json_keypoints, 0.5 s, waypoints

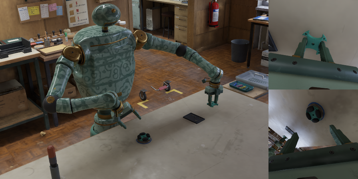R 401 -84 888, 11 57 -82, -48 -69 -54, 88. L 447 540 803, 0 -5 -100, 21 98 -5, 36. Base. Camera 1682 -1003 1797, -73 54 -41, 61 79 -4
{"right": {"points": [388.5, -152.2, 985.9, 427.4, -46.9, 917.2, 375.5, -121.8, 858.5]}, "left": {"points": [447.1, 546.7, 923.0, 453.1, 567.5, 801.7, 441.1, 512.9, 804.6]}, "base": [0.0, 0.0, 0.000]}

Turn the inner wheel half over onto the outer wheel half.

{"right": {"points": [396.3, -175.6, 969.1, 445.5, -57.5, 938.1, 363.9, -89.9, 874.5]}, "left": {"points": [439.1, 473.6, 942.9, 448.8, 452.6, 822.3, 429.8, 407.4, 839.9]}, "base": [-0.1, -0.1, 0.000]}
